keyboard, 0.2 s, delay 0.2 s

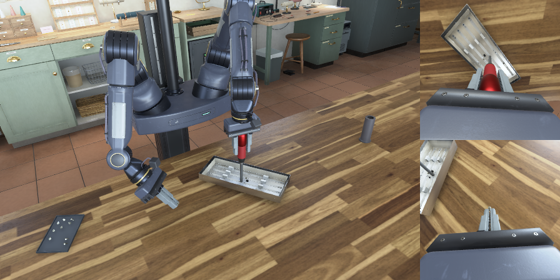R -153 678 714, 66 74 -16, -25 1 -97, 2. L 76 588 869, -1 100 1, -95 0 -32, 35. Base. Camera 742, -3 53 85, 100 6 0

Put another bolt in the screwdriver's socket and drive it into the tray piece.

R> d47 f2 w8 q11 l8 x2 L> x10
